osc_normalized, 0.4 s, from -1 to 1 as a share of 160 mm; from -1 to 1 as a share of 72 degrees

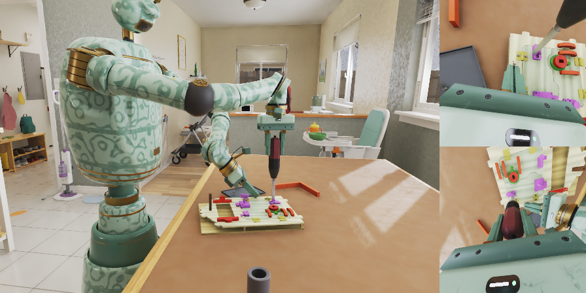R 577 -48 202, 1 -1 -100, -96 -27 -1, 34. L 515 -15 38, 68 10 -72, 13 -99 0, 2. Base. Camera 536 -992 410, -15 97 -20, 99 15 0

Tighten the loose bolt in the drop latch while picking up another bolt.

[0.000, 0.000, 0.000, 0.000, 0.000, 0.000, 0.56, 0.000, 0.000, 0.000, 0.000, 0.000, 0.000, 1.00, 0.000, 0.000, 0.000]
